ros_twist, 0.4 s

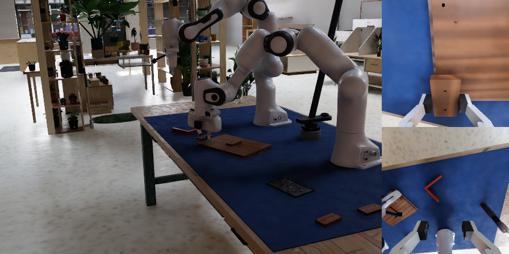R 591 -454 330, 0 0 -100, -17 -99 0, 50. L 530 -121 48, -1 0 -100, -43 90 0, 36. Camera 1181 1678 610, -30 -92 -26, -95 32 -3

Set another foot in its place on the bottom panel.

right_twist: {linear: {x: 0.000, y: -0.001, z: 0.000}, angular: {x: 0.00, y: 0.00, z: 0.00}}
right_gripper: {position: 0.050}
left_twist: {linear: {x: 0.000, y: -0.006, z: -0.034}, angular: {x: 0.00, y: 0.00, z: 0.00}}
left_gripper: {position: 0.030}
